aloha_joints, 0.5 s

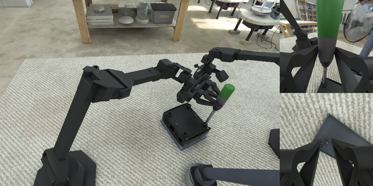R joints 36 32 79 0 64 1, 470 -177 40, 7 4 -100, 57 -82 1, 22. L joints 57 35 73 84 82 73, 183 -80 222, -76 -63 -14, -64 77 0, 32. Camera -121 261 625, 67 -13 -73, -14 -99 5
[0.986, 0.602, 1.276, 1.467, 1.427, 1.278, 0.48, 0.622, 0.555, 1.386, -0.008, 1.124, 0.020, 0.34]

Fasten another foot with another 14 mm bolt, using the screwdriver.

[0.987, 0.605, 1.286, 1.480, 1.420, 1.272, 0.41, 0.622, 0.555, 1.386, -0.008, 1.124, 0.020, 0.33]
